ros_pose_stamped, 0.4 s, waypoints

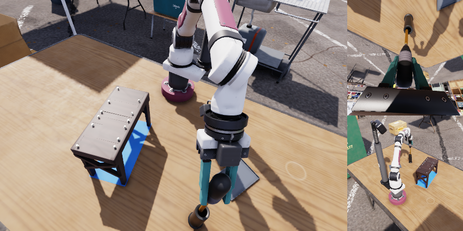R 506 335 264, 42 28 -86, -55 84 0, 34. Camera 645 293 619, -59 -28 -76, -49 87 7
pose: {position: {x: 0.5056, y: 0.3347, z: 0.2638}, orientation: {x: -0.277, y: 0.925, z: 0.074, w: 0.250}}
gripper: {position: 0.0344}

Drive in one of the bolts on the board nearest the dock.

pose: {position: {x: 0.5243, y: 0.1984, z: 0.3361}, orientation: {x: -0.138, y: 0.956, z: 0.037, w: 0.258}}
gripper: {position: 0.0003}
